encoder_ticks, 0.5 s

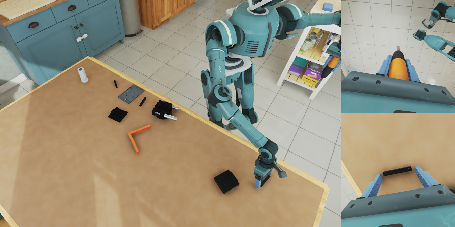R joints 72 29 -94 50 -96 55 5, 634 -256 17, 24 8 -97, 31 -95 0, 91. L joints 95 71 -77 125 -78 104 -15, 350 290 294, 0 0 -100, -94 -34 0, 36. Torso joints 396. Base. Camera 840 -835 1019, -58 26 -77, 41 91 0
2867,2380,974,2622,961,2675,2108,91,3133,2858,1172,3466,1161,3230,1879,36,396,0,0,2048

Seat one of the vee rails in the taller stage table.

2864,2375,975,2615,962,2672,2105,51,3135,2858,1173,3465,1162,3231,1880,26,396,0,0,2048
